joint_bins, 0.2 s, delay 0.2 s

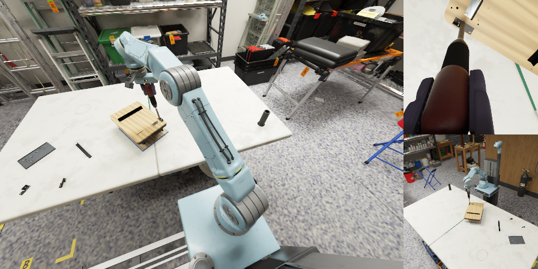R joints -17 46 9 48 -42 112 5, 646 220 281, -9 -2 -100, 30 95 -5, 34. Torso joints 452. Base. Camera 11 159 673, 59 -21 -78, -34 -94 0

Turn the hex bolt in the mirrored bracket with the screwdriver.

125 128 114 127 140 126 193 89 128 128 128 128
